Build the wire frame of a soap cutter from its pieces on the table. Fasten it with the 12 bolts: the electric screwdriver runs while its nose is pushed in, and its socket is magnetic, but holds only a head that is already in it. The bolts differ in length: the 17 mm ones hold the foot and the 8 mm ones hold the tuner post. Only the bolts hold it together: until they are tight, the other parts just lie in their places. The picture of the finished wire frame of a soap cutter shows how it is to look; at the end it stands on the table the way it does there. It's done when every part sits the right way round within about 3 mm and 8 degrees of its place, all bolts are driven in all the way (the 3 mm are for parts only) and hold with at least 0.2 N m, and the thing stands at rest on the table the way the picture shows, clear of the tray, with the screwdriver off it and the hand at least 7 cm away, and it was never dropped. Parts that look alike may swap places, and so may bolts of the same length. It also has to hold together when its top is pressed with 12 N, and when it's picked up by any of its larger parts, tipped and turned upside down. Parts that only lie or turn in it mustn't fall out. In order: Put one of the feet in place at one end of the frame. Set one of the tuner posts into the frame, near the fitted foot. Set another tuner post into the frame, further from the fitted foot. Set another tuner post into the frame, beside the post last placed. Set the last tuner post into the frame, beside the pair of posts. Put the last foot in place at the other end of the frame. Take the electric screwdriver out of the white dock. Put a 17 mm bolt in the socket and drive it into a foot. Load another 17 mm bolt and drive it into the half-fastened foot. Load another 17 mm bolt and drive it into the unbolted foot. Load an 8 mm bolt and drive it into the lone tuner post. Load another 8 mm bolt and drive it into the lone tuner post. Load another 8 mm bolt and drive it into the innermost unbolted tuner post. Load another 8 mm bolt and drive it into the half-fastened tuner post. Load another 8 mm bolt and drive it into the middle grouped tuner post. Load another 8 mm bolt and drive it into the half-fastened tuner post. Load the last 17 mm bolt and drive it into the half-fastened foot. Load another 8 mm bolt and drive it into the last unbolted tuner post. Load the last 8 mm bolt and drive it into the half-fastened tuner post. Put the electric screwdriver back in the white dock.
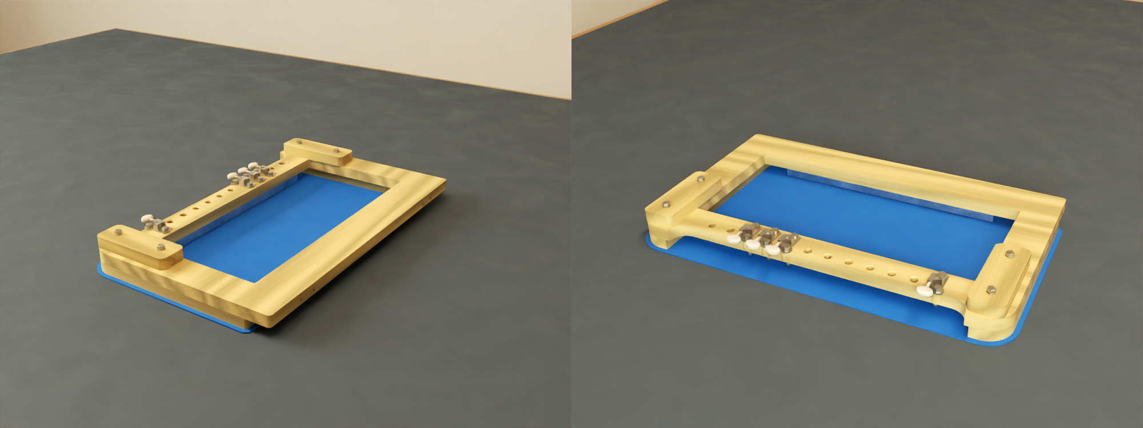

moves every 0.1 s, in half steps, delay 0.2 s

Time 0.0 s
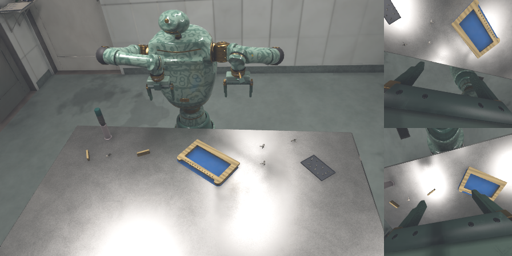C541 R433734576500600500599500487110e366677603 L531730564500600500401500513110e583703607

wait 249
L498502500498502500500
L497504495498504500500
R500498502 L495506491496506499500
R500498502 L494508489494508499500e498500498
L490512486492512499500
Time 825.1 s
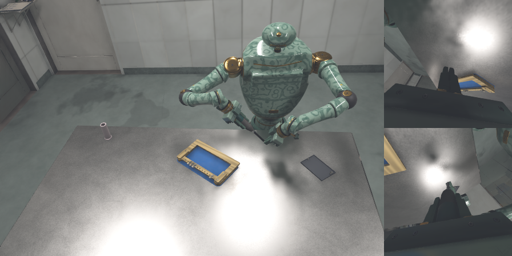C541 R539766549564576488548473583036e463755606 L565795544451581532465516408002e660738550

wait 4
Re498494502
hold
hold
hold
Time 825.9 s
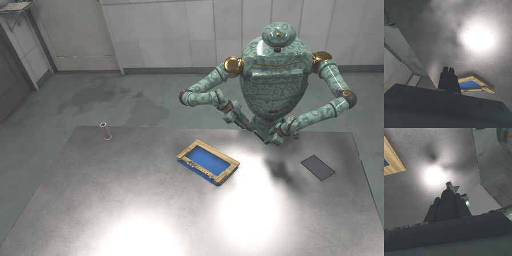C541 R540766549564576488548473583036e463755606 L565795544451581532465516408002e660738550

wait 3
R502500502498498500500
R500500502490488500500
R499502504481476503500
R499502504477470504500
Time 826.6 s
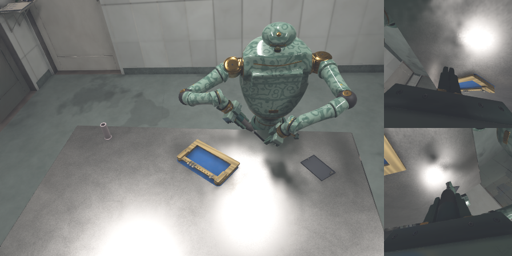C541 R540766549564576488548473584036e462754606 L565795544451581532465516408002e660738550

R499502504477470506500
R500500502477470506500
R502500500477470506500
R502500500477470506500
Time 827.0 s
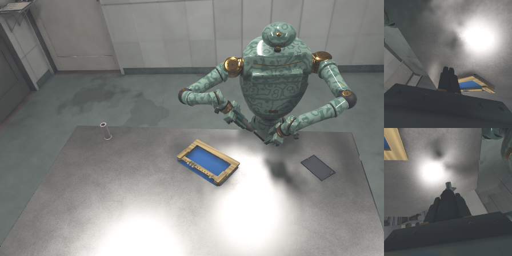C541 R539766549565575487531489595036e462754607 L565795544451581532465516408002e660738550

R502498502475470506500
R501498504475472506500
R501500504477472506500
R502500502477470504500
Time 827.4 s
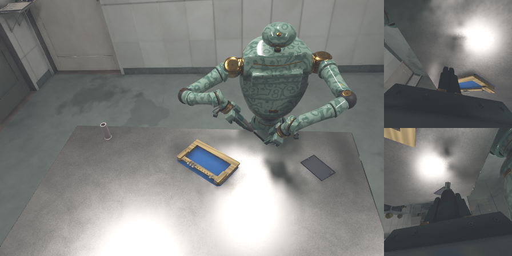C541 R539766549565575488509508599036e462753607 L565795544451581532465516408002e660738550

R500502502477470506500
R500500502477470506500
R500500502477470506500
R500500500477470506500
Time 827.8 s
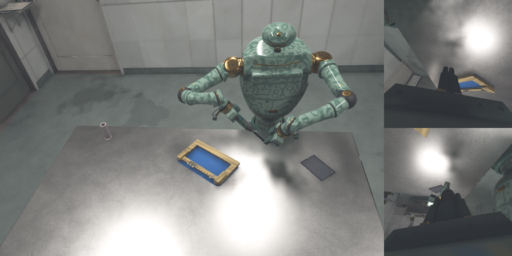C541 R539766549565575487487527595036e461753608 L565795544451581532465516408002e660738550

R502500500477472506500
R502498502475472506500
R504496503475470506500
R502498502475470506500
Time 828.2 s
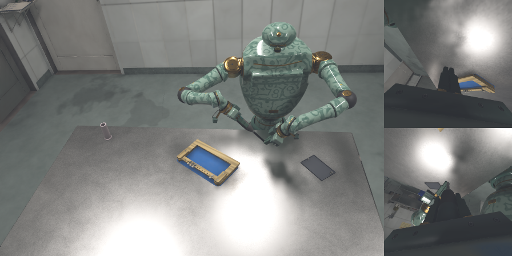C541 R539766548565575488467543584036e461752608 L565795544451581532465516408002e660738550

R501500504477472504500
R501500504477472504500
R500500502477470506500
R500500500477470506500
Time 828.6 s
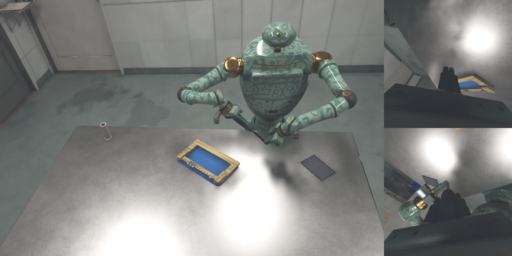C541 R540766548565575487449556565036e461751608 L565795544451581532465516408002e660738550

R502500500479472505500
R502498502485484504500
hold
R502498502500498500500
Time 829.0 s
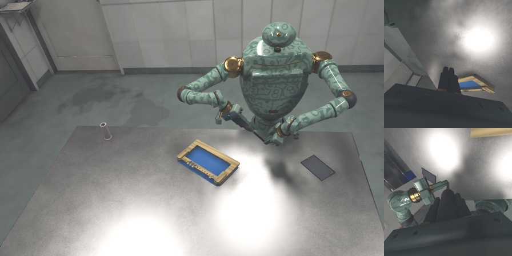C541 R540766548565575488435564541036e461751608 L565795544451581532465516408002e660738550

hold
hold
hold
hold
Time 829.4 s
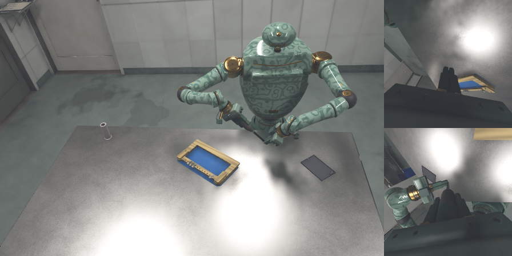C541 R540766548565575488434564538036e461751608 L565795544451581532465516408002e660738550

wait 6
R500498502504502501500
R502498500513514498500
R504498501521524495500
R502498500523528496500
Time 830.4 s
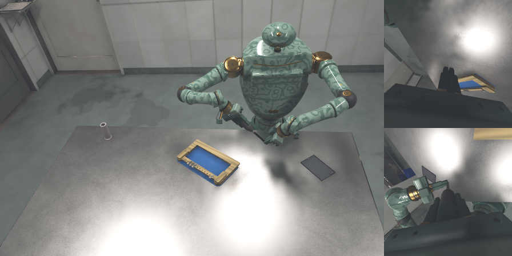C541 R540766548565575488434564539036e461751608 L565795544451581532465516408002e660738550

R502498500525528496500
R502498500525528494500
R502498500525528494500
R502498500523530496500
